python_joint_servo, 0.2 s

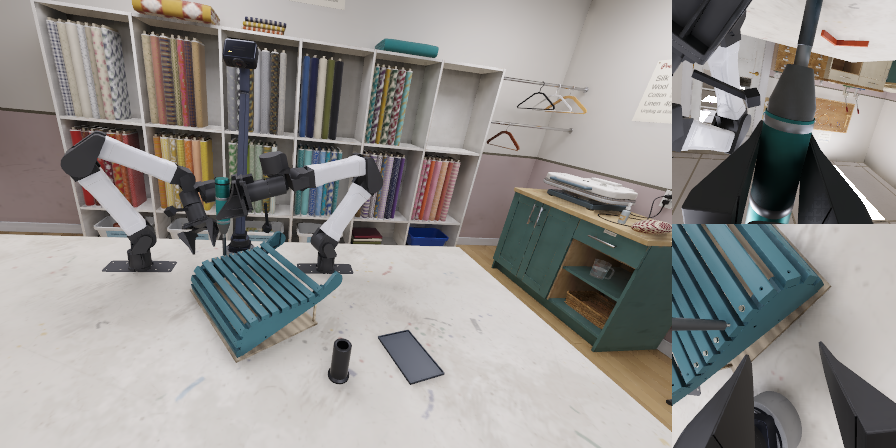R joints 115 -27 143 53 128 -66, 113 -94 103, 49 39 -78, 6 -91 -42, 62. L joints 70 -35 136 4 80 -3, 154 -30 228, 17 -95 -25, 98 18 0, 37. Camera 990 135 556, -91 18 -37, 15 98 11
right.servo_j([2.009, -0.474, 2.494, 0.930, 2.226, -1.144])
right.gripper.move(0.062)
left.servo_j([1.214, -0.614, 2.378, 0.067, 1.400, -0.049])
left.gripper.move(0.037)

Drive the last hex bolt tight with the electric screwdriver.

right.gripper.move(0.061)
left.gripper.move(0.027)
